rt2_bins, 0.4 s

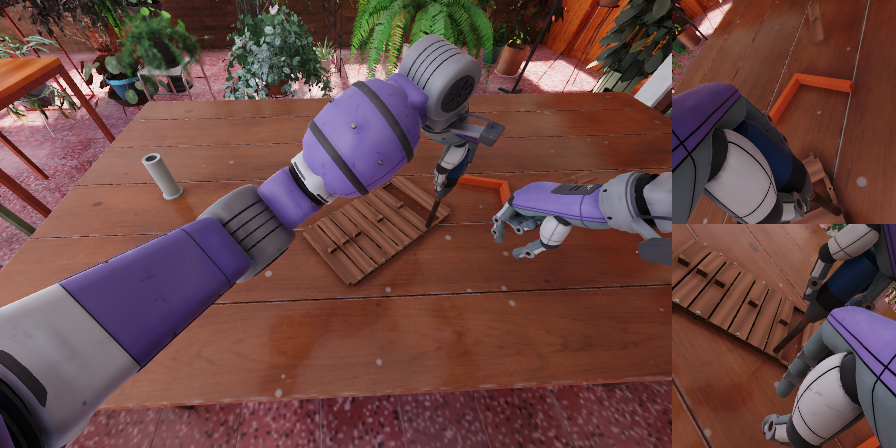R 483 -197 133, 0 0 -100, 71 71 0, 9, tips 15 30 124, 15 64 125, 7 44 74, -10 40 66. L 592 -96 151, -4 0 -100, -82 58 3, 26, tips 17 -27 124, 21 -69 125, 4 -67 124, -12 -65 122. Base. Head 13 50. Camera 182 17 475, 63 14 -77, 22 -97 0

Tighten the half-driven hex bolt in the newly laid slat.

0 128 128 128 128 128 128 232 128 128 128 128 128 128 128 128 128 128 128 128 129 128 120 128 128 128 225 128 128 128 128 128 128 128 128 128 128 128 128 128 128 128 128 128
